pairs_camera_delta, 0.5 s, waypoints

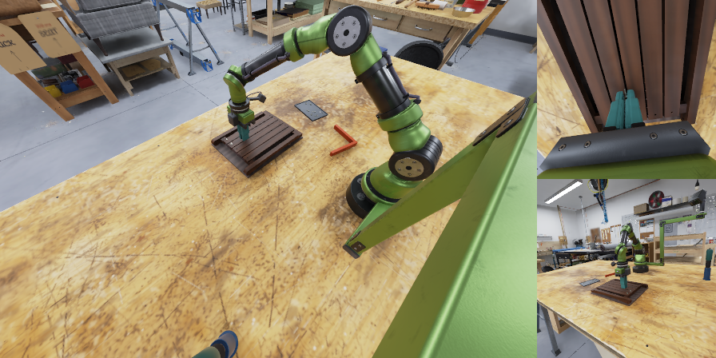R -96 -170 709, 0 57 82, 70 59 -41, 6. Camera 536, 0 -57 -82

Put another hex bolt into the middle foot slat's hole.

position x=+1 y=+3 z=+5 rotation rx=+0.0 ry=-0.1 rz=+0.0 grip=-3
